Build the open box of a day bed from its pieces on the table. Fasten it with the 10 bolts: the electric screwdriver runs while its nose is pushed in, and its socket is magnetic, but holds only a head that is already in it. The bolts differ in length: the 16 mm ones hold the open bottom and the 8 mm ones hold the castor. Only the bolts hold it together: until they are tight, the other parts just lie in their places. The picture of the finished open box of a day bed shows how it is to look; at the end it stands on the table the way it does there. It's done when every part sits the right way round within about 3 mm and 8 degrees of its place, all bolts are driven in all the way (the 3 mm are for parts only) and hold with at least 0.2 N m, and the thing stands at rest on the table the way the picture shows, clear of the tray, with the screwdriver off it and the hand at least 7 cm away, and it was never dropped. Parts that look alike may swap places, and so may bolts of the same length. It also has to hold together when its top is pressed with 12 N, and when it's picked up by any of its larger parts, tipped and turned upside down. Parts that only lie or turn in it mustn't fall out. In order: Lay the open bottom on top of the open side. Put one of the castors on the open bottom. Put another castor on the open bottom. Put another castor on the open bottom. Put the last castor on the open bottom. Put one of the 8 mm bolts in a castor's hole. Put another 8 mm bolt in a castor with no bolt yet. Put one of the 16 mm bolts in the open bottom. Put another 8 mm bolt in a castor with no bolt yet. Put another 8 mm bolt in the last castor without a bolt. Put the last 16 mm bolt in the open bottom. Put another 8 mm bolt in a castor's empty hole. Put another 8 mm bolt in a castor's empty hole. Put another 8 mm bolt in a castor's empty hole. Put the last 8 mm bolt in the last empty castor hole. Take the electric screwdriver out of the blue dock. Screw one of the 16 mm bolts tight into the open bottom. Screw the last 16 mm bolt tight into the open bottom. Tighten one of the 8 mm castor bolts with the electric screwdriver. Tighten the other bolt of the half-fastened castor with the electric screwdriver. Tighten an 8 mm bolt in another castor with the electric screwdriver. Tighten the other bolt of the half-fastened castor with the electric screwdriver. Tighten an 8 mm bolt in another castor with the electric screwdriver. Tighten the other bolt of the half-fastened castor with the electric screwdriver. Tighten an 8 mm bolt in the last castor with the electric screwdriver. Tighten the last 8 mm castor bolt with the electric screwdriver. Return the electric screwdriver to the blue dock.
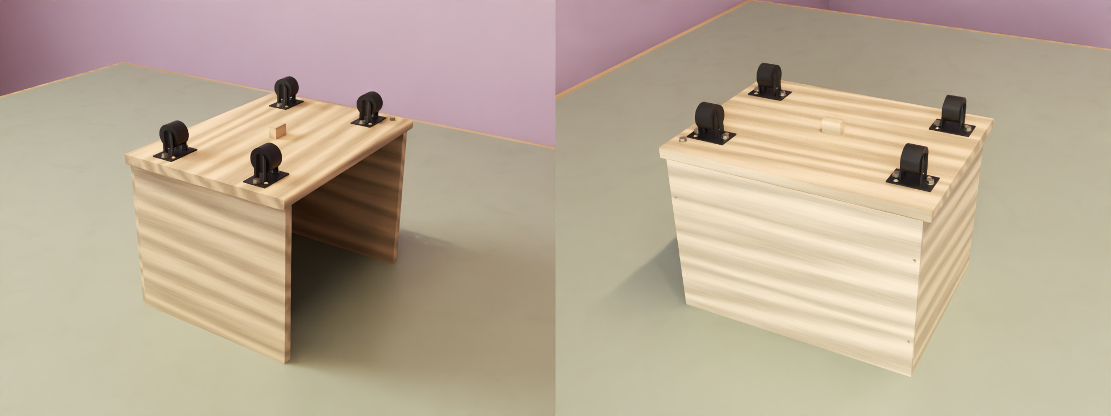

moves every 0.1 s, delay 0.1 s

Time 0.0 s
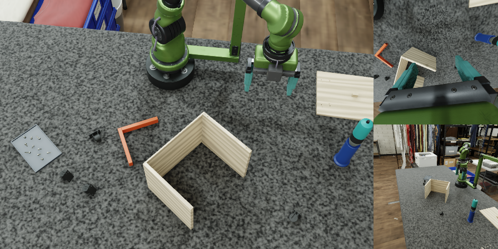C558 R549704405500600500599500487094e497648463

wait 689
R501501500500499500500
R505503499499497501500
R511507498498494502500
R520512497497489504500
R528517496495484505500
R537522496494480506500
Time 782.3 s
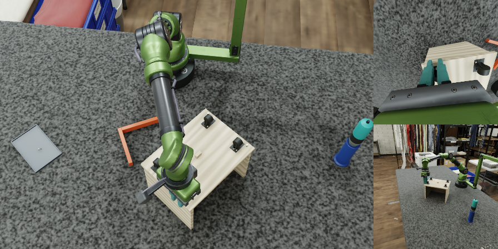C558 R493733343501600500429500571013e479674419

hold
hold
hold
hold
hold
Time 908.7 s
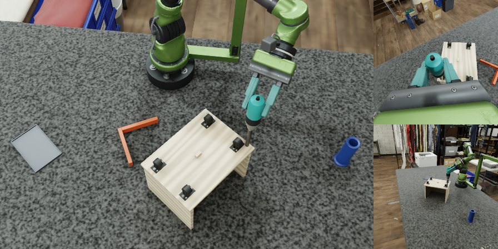C558 R536691379463559428411500546037e495647465

hold
hold
hold
R500505500
hold
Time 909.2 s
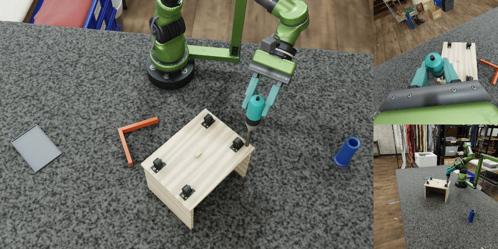C558 R536691379463559428411500546037e495647465

hold
hold
hold
hold
R500505499
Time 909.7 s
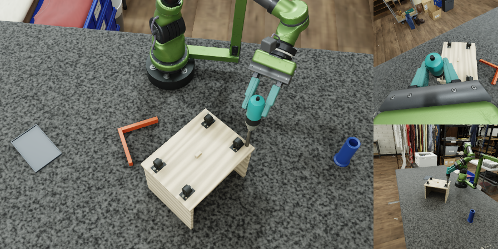C558 R536691379463559428411500546037e495647465

hold
hold
hold
hold
hold
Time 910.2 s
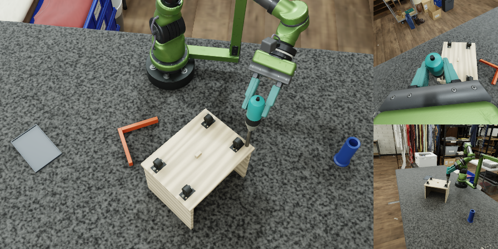C558 R536691379463559428411500546037e495647465

hold
R500505500
hold
hold
hold
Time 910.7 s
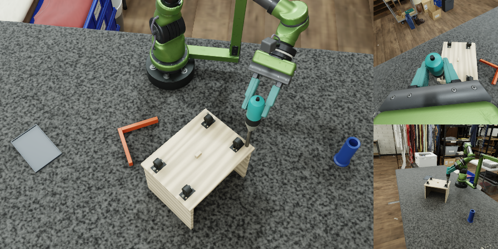C558 R536692379463559428411500546037e495647465

hold
R500505499
hold
hold
hold
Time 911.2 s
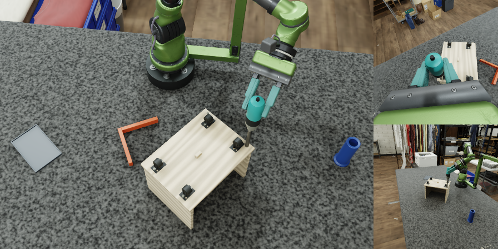C558 R536692379463559428411500546037e495647465

hold
hold
hold
hold
R499505500
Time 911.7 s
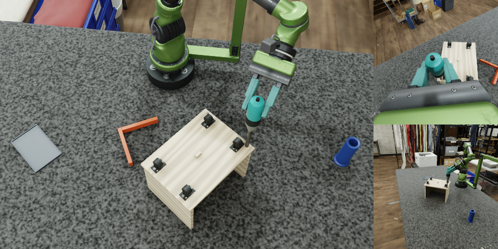C558 R536692379463559428411500546037e495647465

hold
R500505500
hold
hold
R501505499
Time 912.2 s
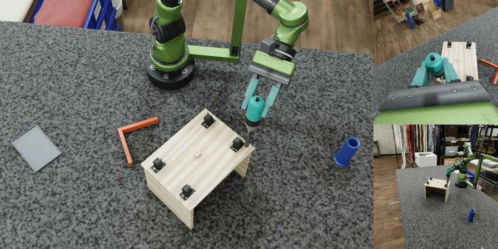C558 R536692379463559428411500546037e495647465

hold
hold
hold
hold
R500505500
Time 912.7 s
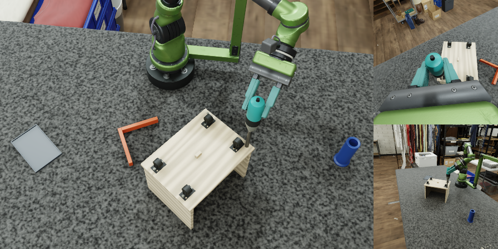C558 R536692379462559428411500546037e495647465

hold
hold
hold
hold
hold
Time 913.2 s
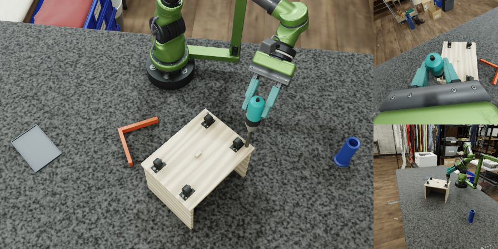C558 R536692379463559428411500546037e495647465

hold
hold
hold
hold
hold
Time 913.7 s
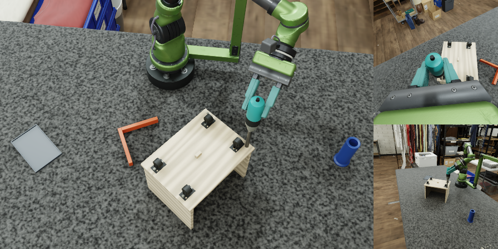C558 R536692379463559428411500546037e495647465

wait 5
R500504500
R500501500
R500500500
R500500499500499499500
R500500499500498499500
R500498500500497499500
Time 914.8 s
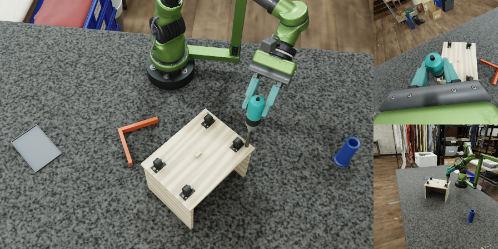C558 R536691379463559428411500546037e495647465

R501496500
R501493500
R501493500
R500496500
hold
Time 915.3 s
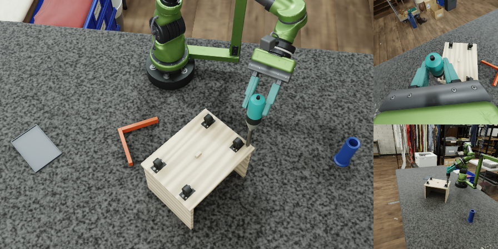C558 R536690379466559427410501543037e494647466

hold
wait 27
R500498501
R500495501
R499489502
R497483504
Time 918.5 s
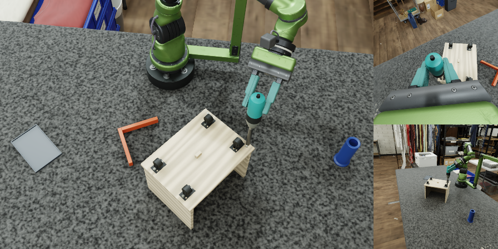C558 R536688379466559427410501543037e494647466

R491482510
R481487520500501500500
R471494528500502501500
R466498532500503501500
R465499533
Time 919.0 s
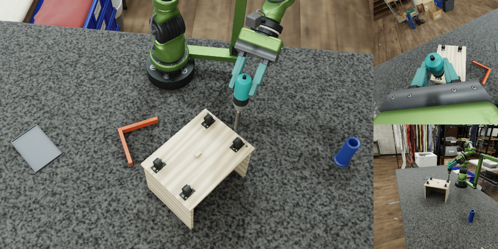C558 R527682389464559428411501545037e487645476

R465499534
R470498531500501500500
R479499522
R488500512
R495500505
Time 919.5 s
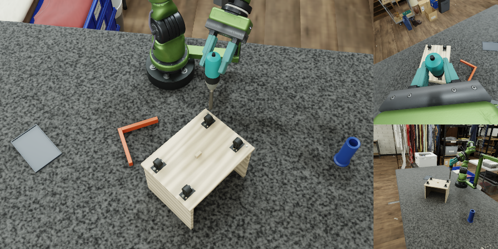C558 R512682403463559428411501546037e475646495

hold
hold
hold
hold
R500499500
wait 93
R500501500
R500505500
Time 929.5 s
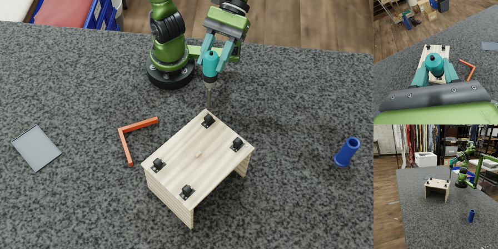C558 R511682404463559428411501547037e474647496

R500509500
R500512500
R500512500
R500508500
R500503500
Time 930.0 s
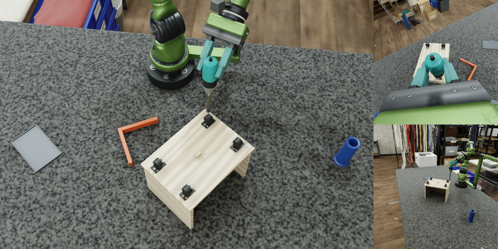C558 R511688404463559428411501546037e474647496

hold
hold
hold
hold
hold
hold
hold
R500500500
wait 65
R499500500
R499501500
R500501500
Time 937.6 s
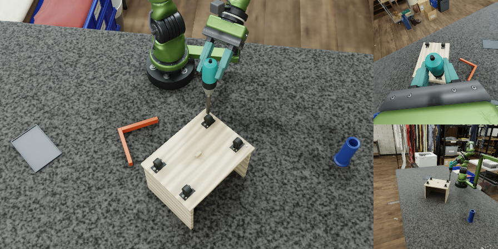C558 R511689404463559428412501547037e474647496

R501502500
hold
R500501500
hold
hold
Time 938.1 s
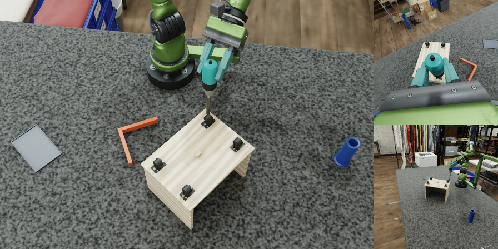C558 R511689404463559428411501546037e474647496

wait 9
R500501500
R500503500
R500504500
R499505500
R499506500
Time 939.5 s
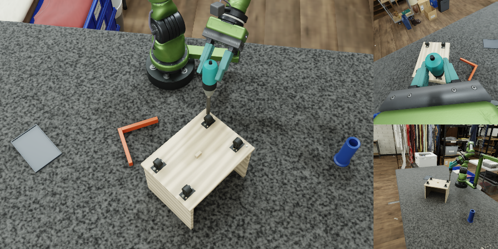C558 R511690404463559428411501546037e474647496

hold
R500505500
hold
R500505499
hold
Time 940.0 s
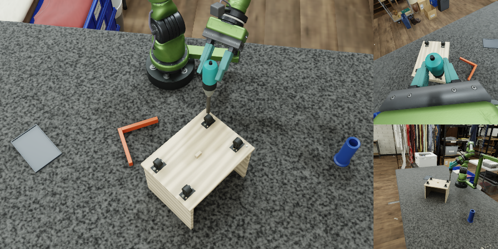C558 R511690404463559428411501546037e474647496

hold
hold
hold
hold
R500504499
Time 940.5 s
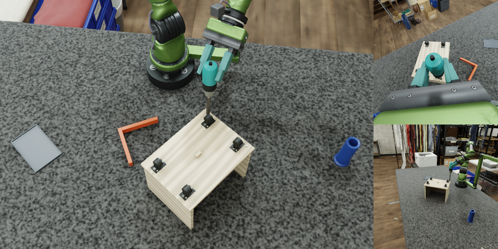C558 R511691404463559428411501546037e474647496

hold
hold
hold
hold
hold
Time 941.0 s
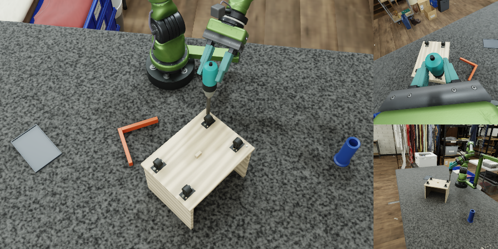C558 R511691404463559428411500546037e475647496

hold
R499504500
hold
hold
hold
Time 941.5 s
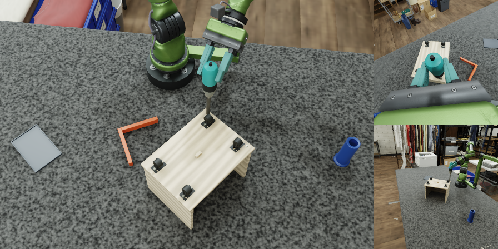C558 R511691404463559428411500546037e474647496

hold
hold
hold
R499504499
hold
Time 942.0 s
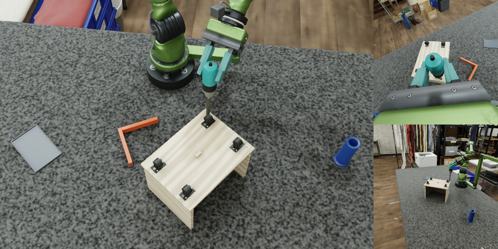C558 R511691404463559428411500546037e474647496

hold
hold
hold
R500504500
hold
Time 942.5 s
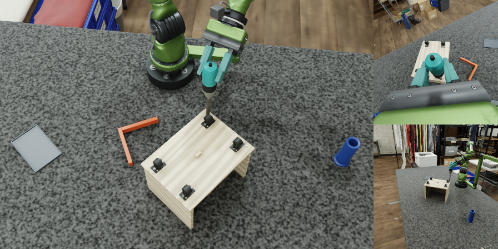C558 R511692404463559428411500546037e475647496

R499504500
hold
hold
hold
hold
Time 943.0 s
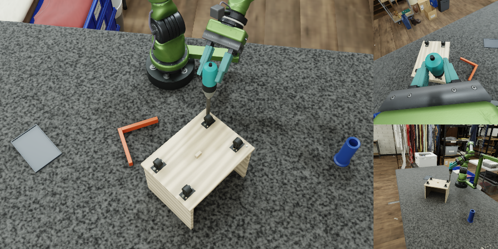C558 R511692404463559428411501546037e474647496

hold
hold
R499504500
hold
hold
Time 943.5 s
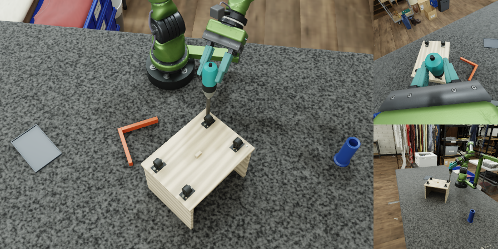C558 R511692404463559428411501546037e474647496

hold
hold
hold
R499504499
hold
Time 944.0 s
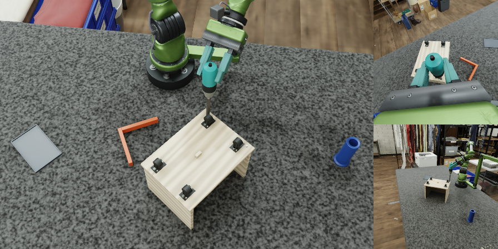C558 R511692404463559428411501546037e474647496

hold
hold
R500503499
hold
hold
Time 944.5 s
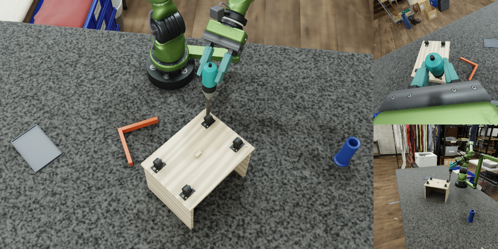C558 R511692404463559428411501546037e475647496

R500504500
hold
hold
hold
hold
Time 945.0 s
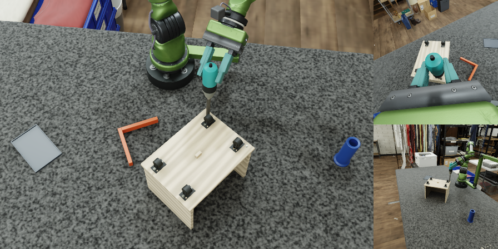C558 R511692404463559428411500546037e475647495

hold
hold
hold
hold
hold
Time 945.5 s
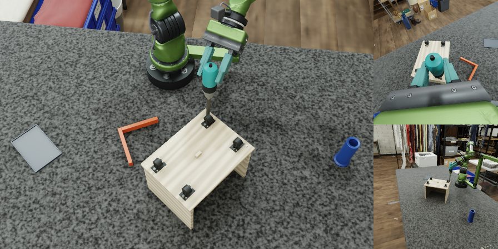C558 R511692404463559428411500546037e475647495

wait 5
R499502499
R499499499
R499498500500499499500
R500499500500498500500
R500498500500498500500
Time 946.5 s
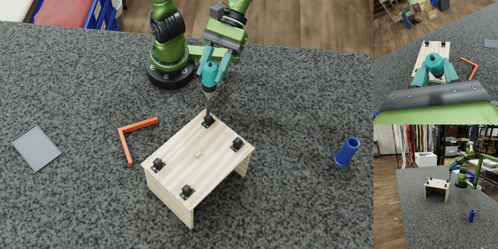C558 R511692404464559428411501546037e474647496

R500497500500498500500
R500494500
R501492500
R500494500
hold
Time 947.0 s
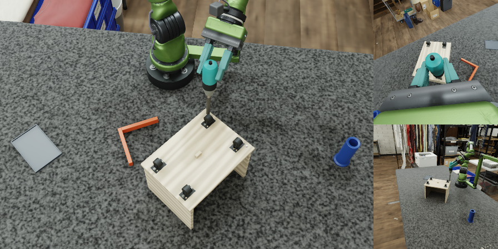C558 R511690404465559427410501543037e473647497

hold
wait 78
R500497500
R500493500
R500487498
R499481495
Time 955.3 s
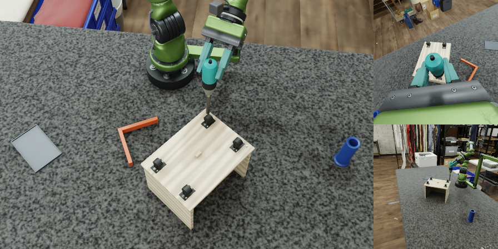C558 R511688404465559427410500543037e473647497

R496481489500502500500
R494488482499503500500
R494495480499502500500
R495499484
R497500491
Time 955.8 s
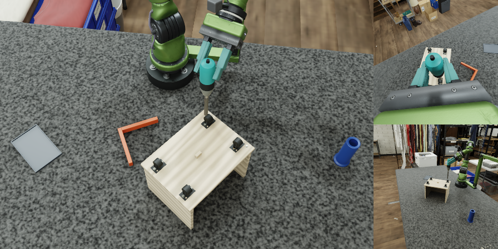C558 R509682397463559428411501546037e476646494

hold
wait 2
R501499500
hold
R500499500500501500500
hold
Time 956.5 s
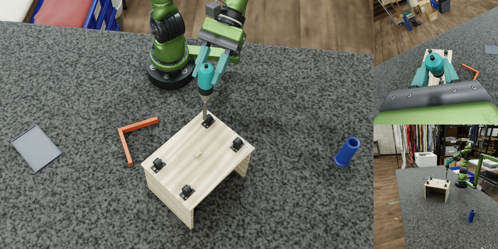C558 R508682394463559428411501546037e477646493

hold
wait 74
R500500500
R500504500
R500509501
R500513501
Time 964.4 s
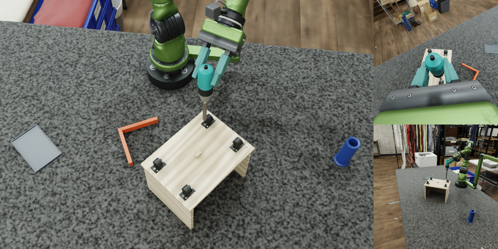C558 R508683394463559428412501547037e477646493

R501515501
R501512501
R502506501
hold
hold
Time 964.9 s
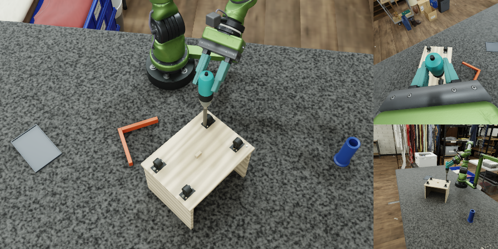C558 R509689395463559428412501547037e477646492

R500499501
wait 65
R500500500
hold
R500501500
R500502500
R500502500
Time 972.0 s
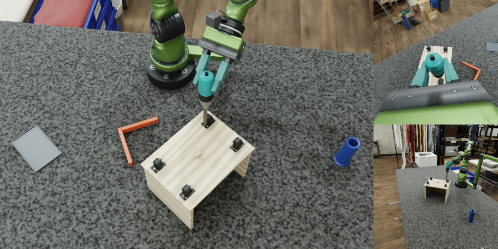C558 R509689395463559428412501547037e477646492

R500502500
hold
hold
hold
hold
